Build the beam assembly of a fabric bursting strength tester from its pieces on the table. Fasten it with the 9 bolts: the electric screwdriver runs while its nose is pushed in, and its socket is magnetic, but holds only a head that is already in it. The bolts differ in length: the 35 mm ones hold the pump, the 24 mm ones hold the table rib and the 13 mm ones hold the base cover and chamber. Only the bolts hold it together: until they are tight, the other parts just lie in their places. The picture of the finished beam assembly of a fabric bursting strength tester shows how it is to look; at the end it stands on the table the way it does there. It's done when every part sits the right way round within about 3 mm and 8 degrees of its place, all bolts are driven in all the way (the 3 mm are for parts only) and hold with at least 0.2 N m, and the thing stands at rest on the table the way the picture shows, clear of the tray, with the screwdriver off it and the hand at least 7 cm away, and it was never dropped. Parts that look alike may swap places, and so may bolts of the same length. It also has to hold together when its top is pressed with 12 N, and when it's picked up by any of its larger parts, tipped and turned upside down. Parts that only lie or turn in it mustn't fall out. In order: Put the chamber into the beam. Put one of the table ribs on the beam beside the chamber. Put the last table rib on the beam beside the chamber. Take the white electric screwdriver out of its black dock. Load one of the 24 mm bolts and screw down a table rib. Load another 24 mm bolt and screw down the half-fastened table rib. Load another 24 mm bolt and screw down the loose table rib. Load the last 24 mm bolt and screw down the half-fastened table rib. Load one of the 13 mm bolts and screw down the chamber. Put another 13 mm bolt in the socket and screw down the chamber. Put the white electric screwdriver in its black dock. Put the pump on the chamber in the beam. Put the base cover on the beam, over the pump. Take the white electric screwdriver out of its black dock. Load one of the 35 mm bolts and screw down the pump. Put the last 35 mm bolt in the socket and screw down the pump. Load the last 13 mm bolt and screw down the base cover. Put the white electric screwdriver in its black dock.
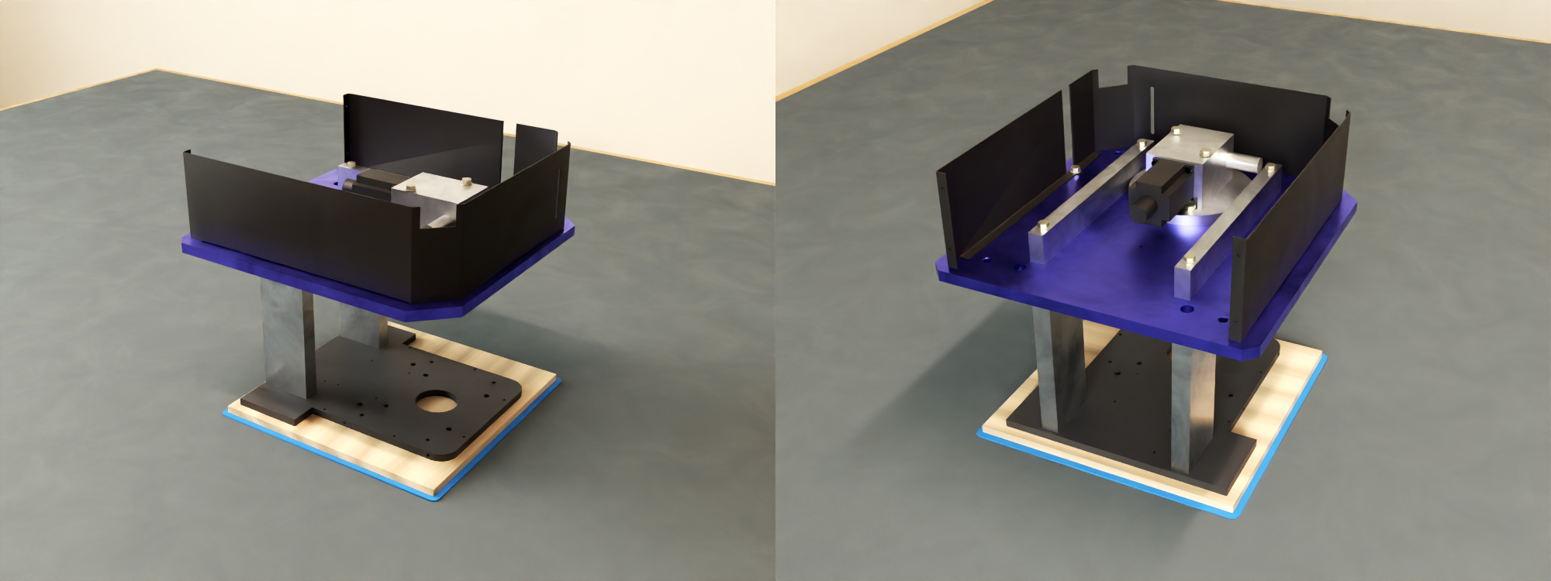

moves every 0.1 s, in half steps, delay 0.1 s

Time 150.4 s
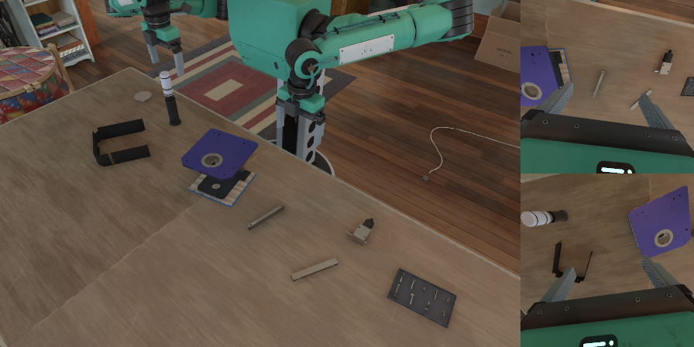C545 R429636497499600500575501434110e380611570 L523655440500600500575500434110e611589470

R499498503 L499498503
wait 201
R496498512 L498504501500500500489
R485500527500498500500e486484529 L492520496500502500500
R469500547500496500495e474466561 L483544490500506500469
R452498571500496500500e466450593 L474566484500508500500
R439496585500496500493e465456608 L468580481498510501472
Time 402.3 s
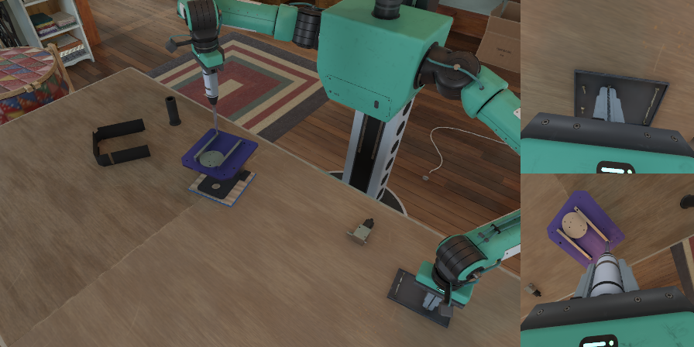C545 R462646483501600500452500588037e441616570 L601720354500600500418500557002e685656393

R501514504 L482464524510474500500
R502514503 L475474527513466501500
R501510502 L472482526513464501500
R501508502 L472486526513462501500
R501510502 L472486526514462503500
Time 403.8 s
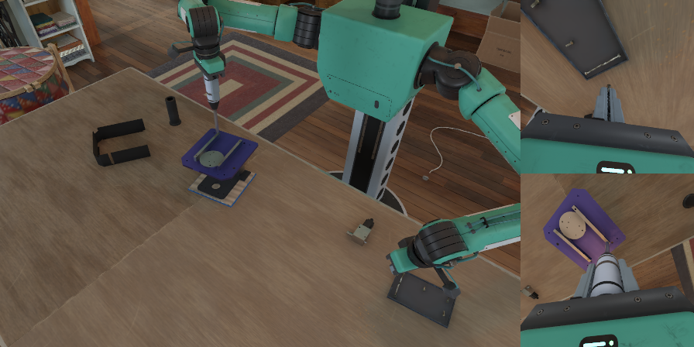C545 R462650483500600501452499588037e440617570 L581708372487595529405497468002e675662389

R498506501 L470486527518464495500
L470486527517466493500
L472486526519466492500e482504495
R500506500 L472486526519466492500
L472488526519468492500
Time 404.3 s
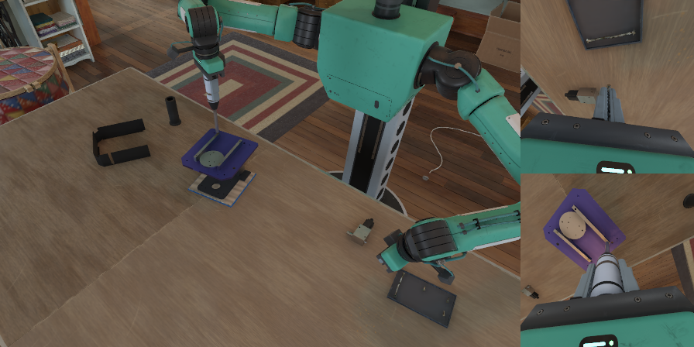C545 R462650483501600501452500588037e440617570 L574705379481590539421509440002e671664389

L474490525519468489500
R501508502 L474488525519468489500
L474486525519468489500
R499508503 L474486525521468488500
R499508503 L472488524521470488500
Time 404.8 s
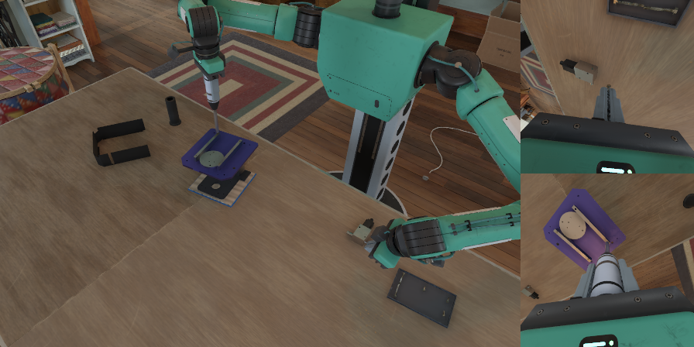C545 R462650483500600501452499588037e440617570 L566702385476584548443528422002e667666388

L474488525521470488500
L475488527523470487500
L473488528522470485500
L471488529522472485500
L470488527523472484500
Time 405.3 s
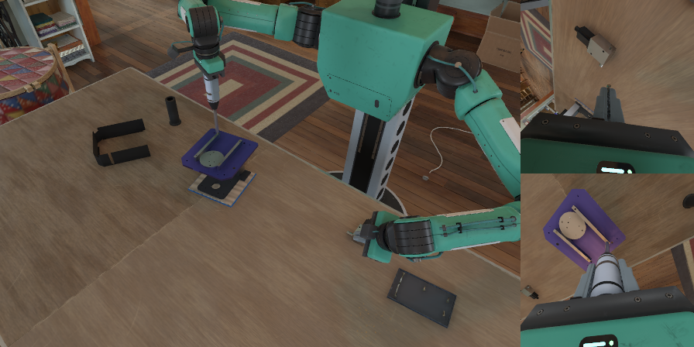C545 R462650483500600501452500588037e440617570 L559699392471577557471549418002e663669388

L471490525523472484500
L471490525523474484500
L471488525523474484500
L472486526524474482500
L475486527524476482500e482502495
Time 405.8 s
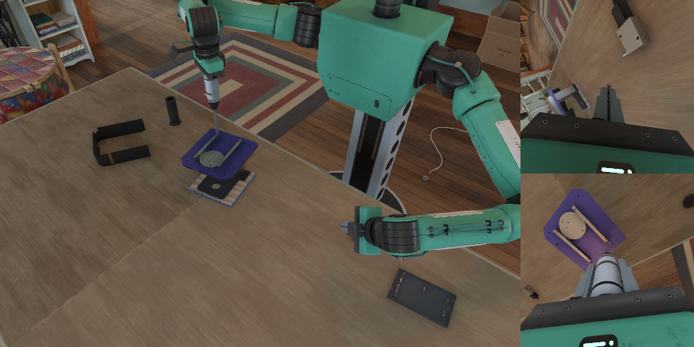C545 R462650483500600501452500588037e440617570 L551697398466569564499568427002e659672387

L475488527524476482500
L474488525526476482500
L472488524525478480500
L471490522525478480500
L472490524525478480500
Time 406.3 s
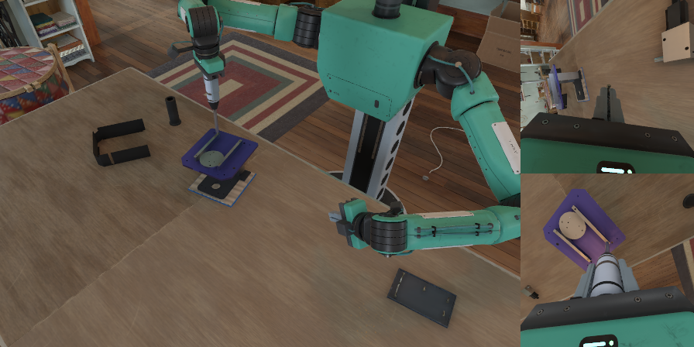C545 R462650483500600501452500588037e440617570 L544694405463559571527580447002e654673387

L475490524527478479500
L475488524526480478500
L474488525526482478500
L474486525526482478500
L474488525526482478500
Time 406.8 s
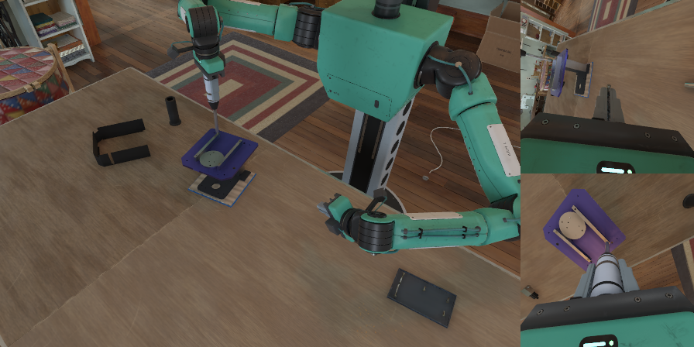C545 R462650483500600501452500588037e440617570 L537691411460550577551582474002e650676387

L474488525526484478500
L474488525528484476500
L474486525528484476500e479502497
L475486524528486476500
L474486522528486476500
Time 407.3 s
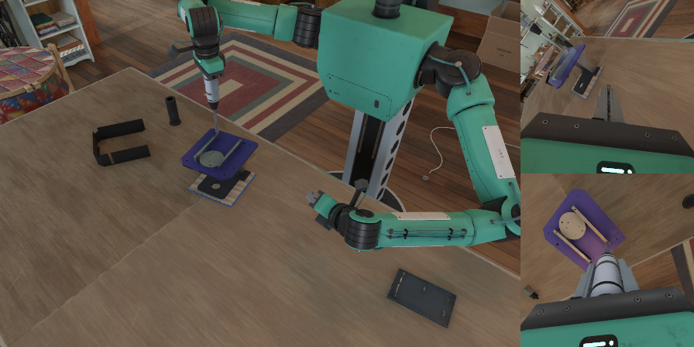C545 R462650483500600501452499588037e440617570 L530688417457539582570572502002e645677387

L474486522528486476500
L474486522528488476500
R501508502 L475486524528490474500
L475488524528490474500
L475488524529490475500
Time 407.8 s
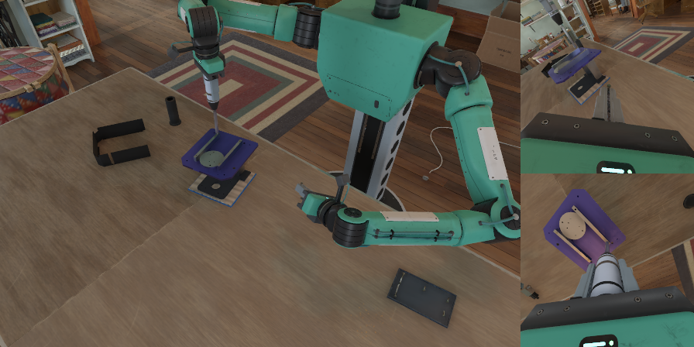C545 R462650483500600500452500588037e440618570 L523685423455527585582550527002e639679387

L475490524529490475500
L476488526528492474500
L475486524528492474500
L474484522528492474500e478500500
L476486521526494478500
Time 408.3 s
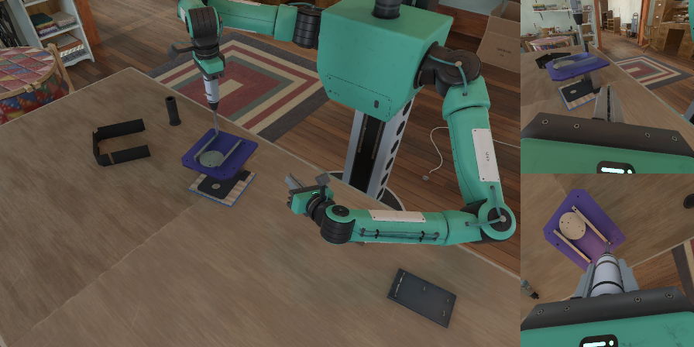C545 R462651483501600500452500588037e440618570 L516682429453516587588520543002e634681388

L481490518520494484500
L488494511514496488500
hold
hold
hold
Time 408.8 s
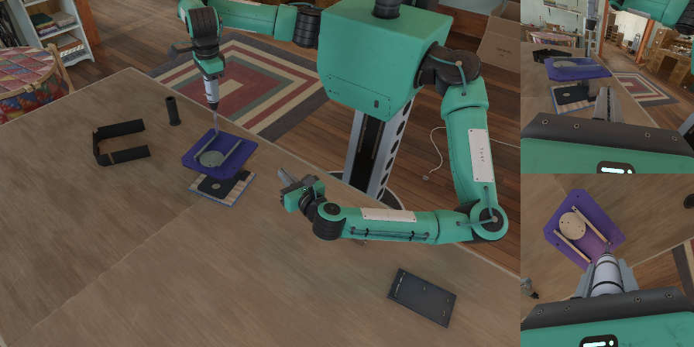C545 R462651483501600500452500588037e440618570 L512680433452508587587500549002e631682389

hold
hold
hold
hold
hold
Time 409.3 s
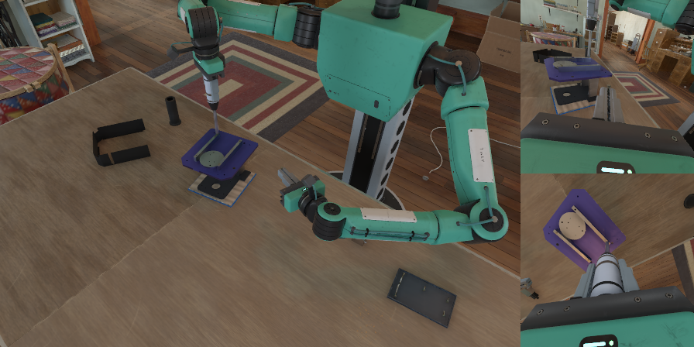C545 R462651483501600500452500588037e440618570 L512680433452508587587500549002e631682389

hold
R503506501
hold
hold
hold
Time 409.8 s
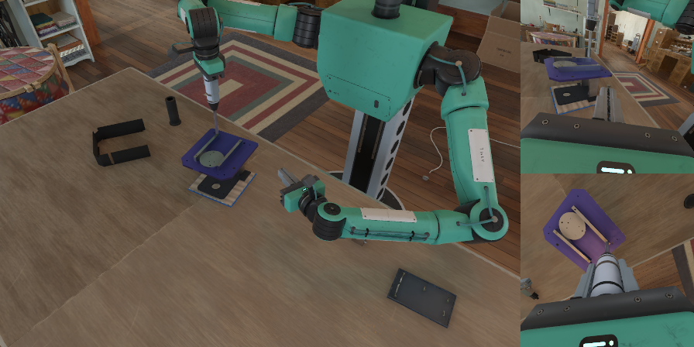C545 R462651483500600500452500588037e440618570 L512680433452508587587500549002e631682389

hold
hold
hold
hold
hold
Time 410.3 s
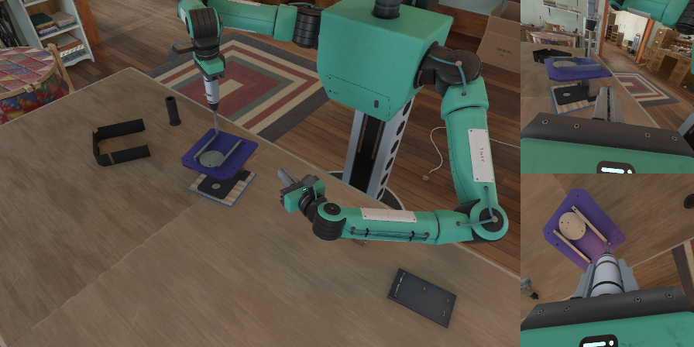C545 R462651483500600500452500588037e440618570 L512680433452508587587500549002e631682389

hold
R501506502
hold
hold
hold
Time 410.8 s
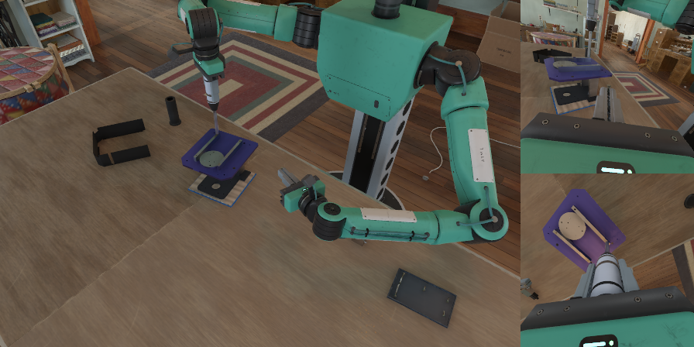C545 R462651483501600500452500588037e440618571 L512680433452508587587500549002e631682389

hold
hold
hold
hold
hold
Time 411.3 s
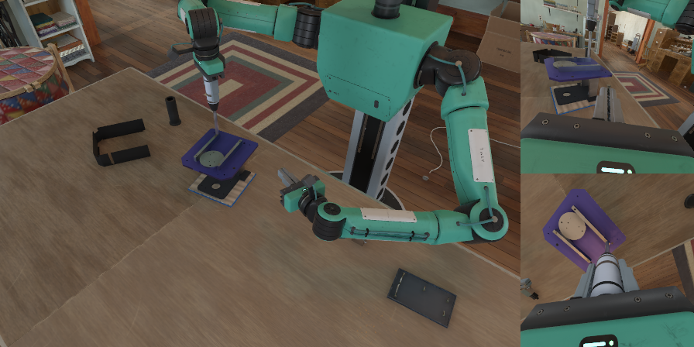C545 R462651483501600500452500588037e440618571 L512680433452508587587500549002e631682389

hold
hold
Re489576473
hold
hold
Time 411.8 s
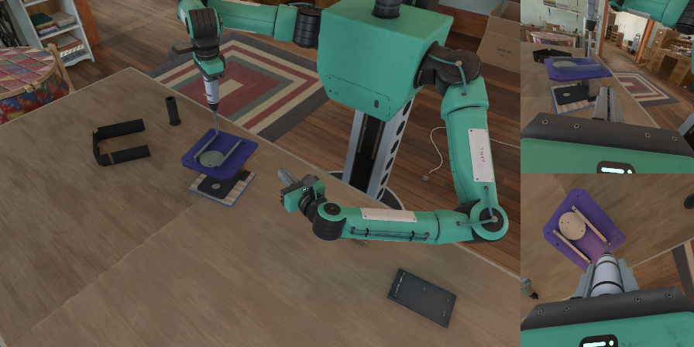C545 R462651483500600500451500587037e440621569 L512680433452508587587500549002e631681389

R501506502
hold
hold
R503506501
hold
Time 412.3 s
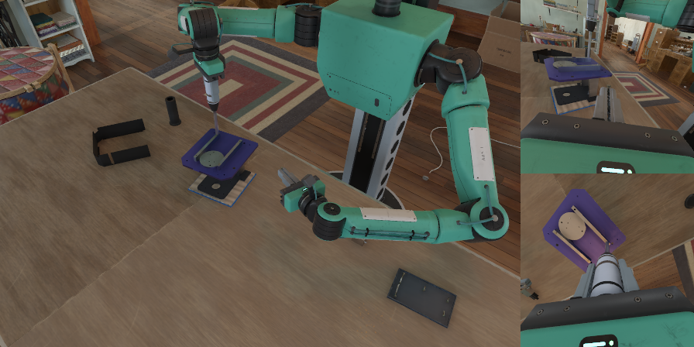C545 R462652483501600500452500588037e439627568 L512680433452508587587500549002e631681389

hold
hold
R503506501
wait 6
R503506501
hold
hold
hold
hold
hold
Re498548482
hold
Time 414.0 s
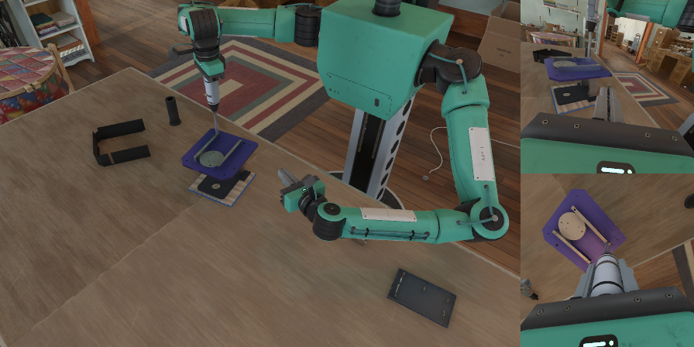C545 R462652483500600500452500588037e439627568 L512680433452508587587500549002e631681389

hold
hold
hold
hold
hold
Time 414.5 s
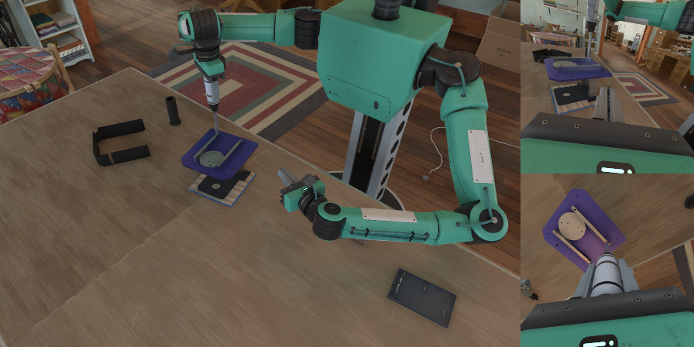C545 R462652483500600500452500588037e439633565 L512680433452508587587500549002e631682388

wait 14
R503496501
R504476499e501476497
R510460490e500454490 Le498500501
R525450476e502438474
R543456456e505432453
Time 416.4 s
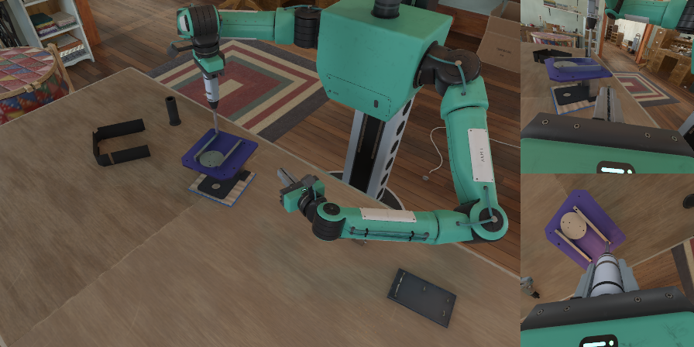C545 R462648482501600500452500588037e439628565 L511680433452508587587500549002e631682389

R564464437e509420436
R576474427e514418425
R577480424e518436413
R577482424
R580488426
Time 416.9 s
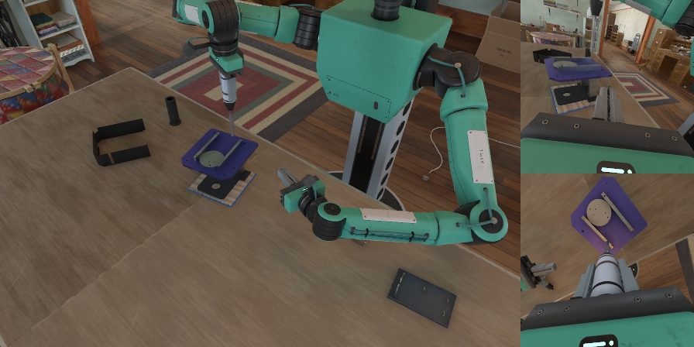C545 R478640466500600501452500588037e442609548 L512680433452508587587500549002e631682388

R584488424
R585484426
R584482424
R581480423e549474404
R570482428
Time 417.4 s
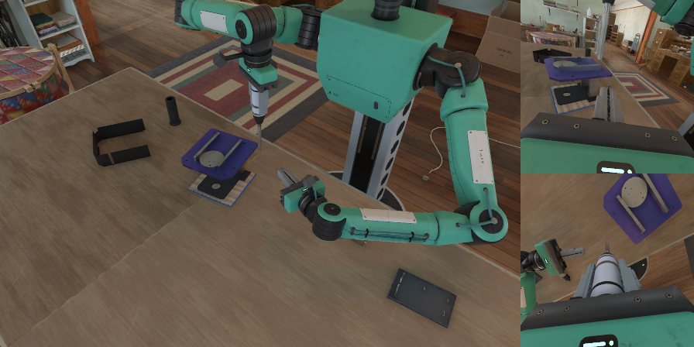C545 R499637445500600501452500588037e450602521 L512680433452508587587500549002e631682388

R556486440
R538500460
R519516482
R505520497
R499510503
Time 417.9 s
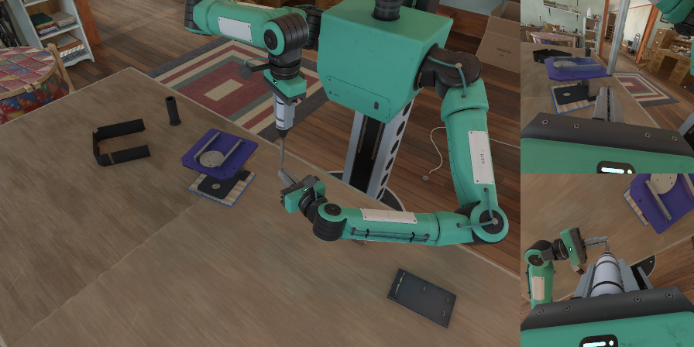C545 R512637431500600500452500588037e459599506 L512680432452508587587500549002e631682388

hold
hold
hold
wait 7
R502496503502500499500
hold
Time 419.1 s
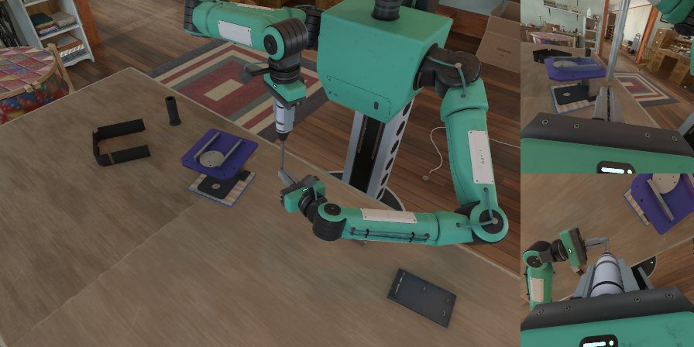C545 R512639431500600500452500588037e459600506 L512680432452508587587500549002e631682388

R501496502500500500500
R499496503
hold
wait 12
R502498503
R502502506
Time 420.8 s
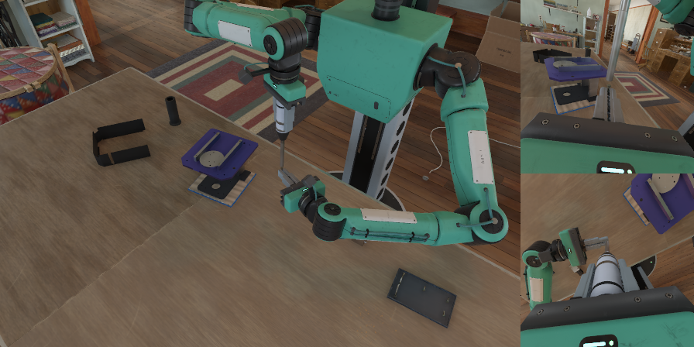C545 R512639431501600501452500588037e459600506 L512680432452508587587500549002e631682388

R502506506
R502504506
R501502504
R501502504
R499504503
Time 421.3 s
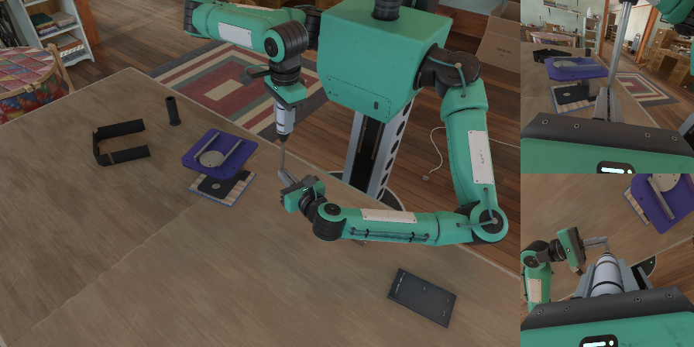C545 R512640432501600501452500588037e458601506 L512680432452508587587500549002e631682388

R499504503
R499504503
R502506503
R501508504
R501508504
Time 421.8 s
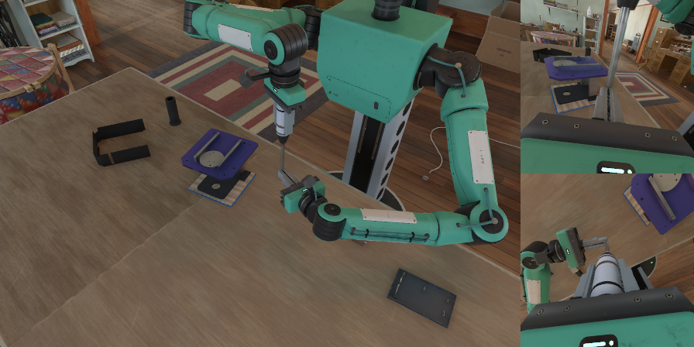C545 R512642432501600501452500588037e458602506 L512681432452509587587500549002e631682388

R499508503 L499492503
hold
hold
R501502504
hold
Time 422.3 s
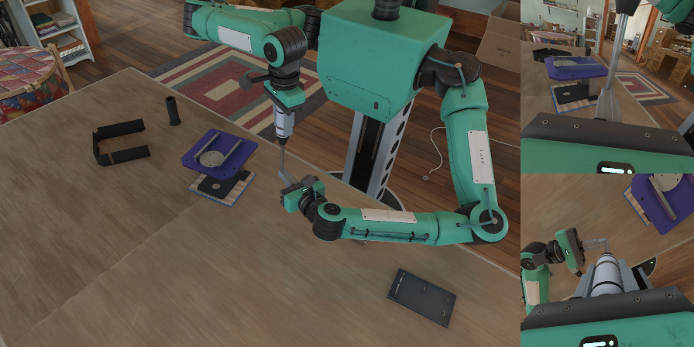C545 R512643432501600501452500588037e458602506 L512680432452509587587500549000e631682388

R501498502
R501494502
R501494502
R502494503
hold
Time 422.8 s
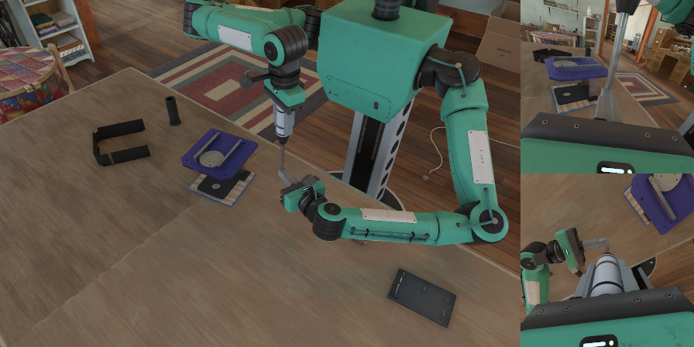C545 R512642432501600501452500588037e458602506 L512680432452508587587500549000e631682388

hold
hold
hold
hold
hold
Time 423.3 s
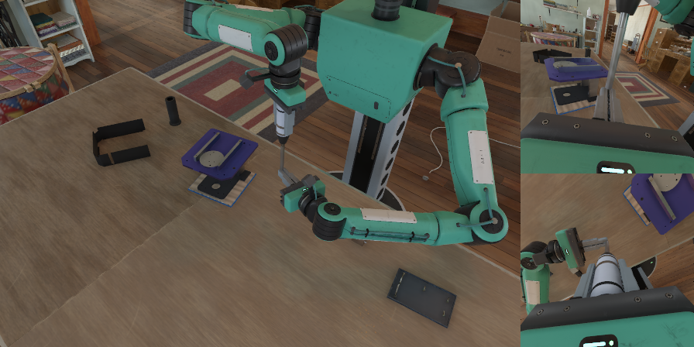C545 R512642432501600501452500588037e458602506 L512680433452508587587500548002e631682388

hold
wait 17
L501500502500500500514
L501500502500500500510
R499496503
hold
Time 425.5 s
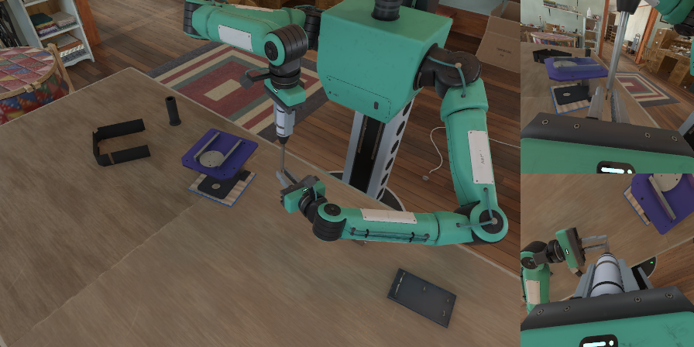C545 R512642432501600501452500588037e458602506 L512680432452508587587500549012e631683388

hold
hold
R499496503
R485496510 L509498489497500502500
R466496518 L523498473493500504500
R439496527 L532502466481504515500
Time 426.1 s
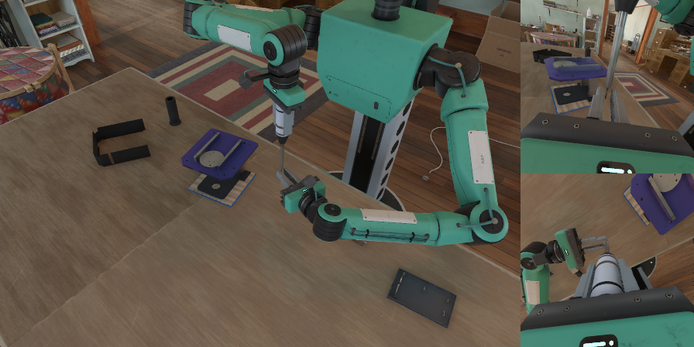C545 R511642432501600501452500588037e457602507 L512680431452508587587501548012e632682388

R419496533 L538506467470508527500
R406496540 L540508470461512536500
R404496541 L541510472456512539500
R403492542 L544510475455514540500e527484494
R403488542 L545510477455516540500
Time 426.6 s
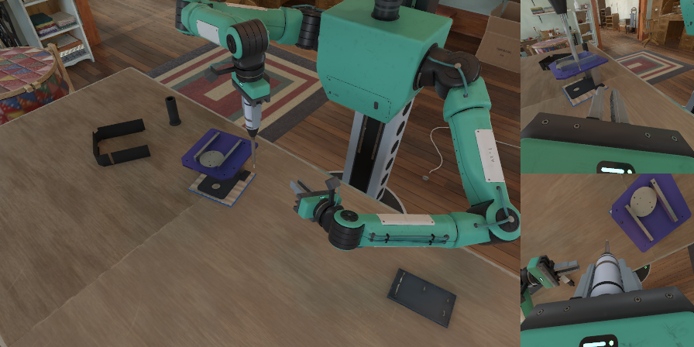C545 R490642441501600501452500588037e449606522 L522682422454521586586535537012e639680387

R402488540 L545512477455518540500
R403490539 L543516478456520539500
R404492536e487504552 L542514476456522539500
R405492535e494486552 L539510476456524539503
R415492531500500500500e498484543 L542510476457526536500
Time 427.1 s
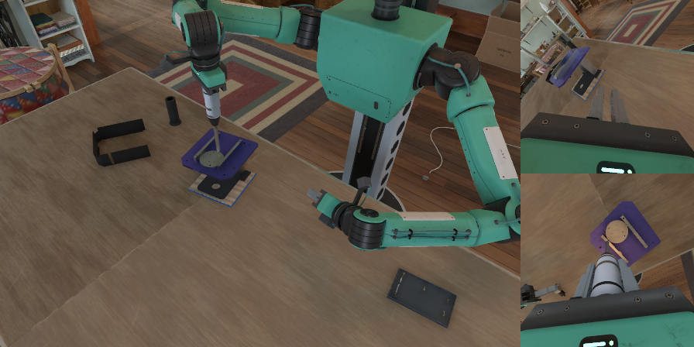C545 R464641450501600501452500588037e443609538 L533686416457539582569572502012e648677387

R430494528 L544512475459526535497
R456506518 L544512475460528534500
R480518509 L546514476460532534500
R495514503 L546514476459534532500e526484499
R501504502 L545514474459534533500
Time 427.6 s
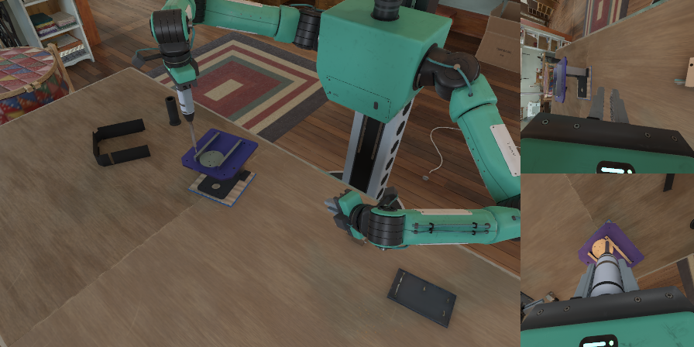C545 R448642456501600501452500587037e442608546 L544689409461555574537583458011e656675387

L545512474461536531500
L545512474461538529503
L546512471461540529500
L544510472463542527496
L546510471464542525500
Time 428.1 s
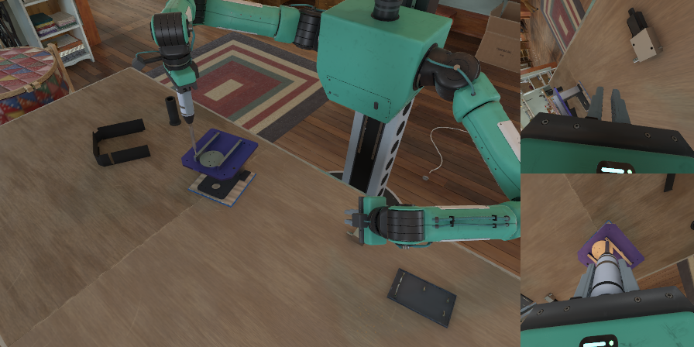C545 R448643456501600501452500587037e442609547 L556693401467570563495566425014e664671388

L546512469464544525500
L547514470465546524500
L544514472466548521500
L543512474466548518500
L544508472468550517500
